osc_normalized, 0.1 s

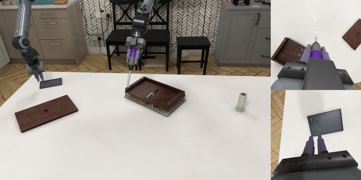R 35 -538 77, -29 0 -96, -6 100 2, 16. L 359 19 270, 46 -33 -83, -54 -84 4, 35. Base. Camera 1465 -169 812, -83 15 -54, 20 98 -5

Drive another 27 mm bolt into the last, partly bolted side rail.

[-0.002, -0.006, -0.058, -0.005, 0.000, 0.011, 0.76, 0.000, 0.000, 0.000, 0.000, 0.000, 0.000, 0.47, 0.000, 0.000, 0.000]
